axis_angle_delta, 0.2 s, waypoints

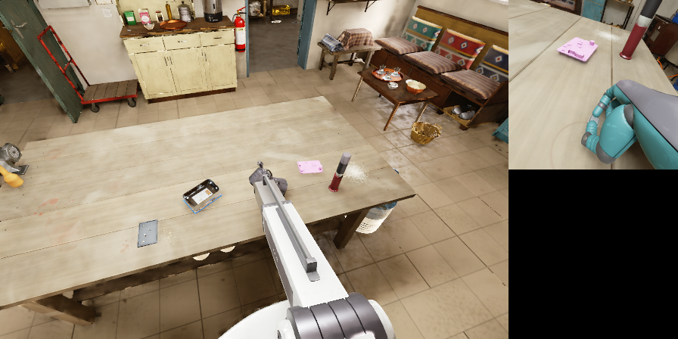R 692 -155 -5, 38 -1 -92, -19 -98 -7, 0, tips 18 36 104, 19 59 103, 7 33 72, -8 29 65, -17 31 58. Base. Camera 30 149 905, 66 -19 -73, -27 -96 0

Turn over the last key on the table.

position: -0.1 0.0 -0.1; rotation: 0.45 -0.24 -0.86 0.1; gripper: 0.1; thumb: 0.0 0.3 -0.2; index: 0.1 -0.5 -0.2; middle: 0.0 0.0 0.0; ring: 0.0 -0.1 -0.2; little: 0.1 -0.1 0.1
base: 0.0 0.0 0.0
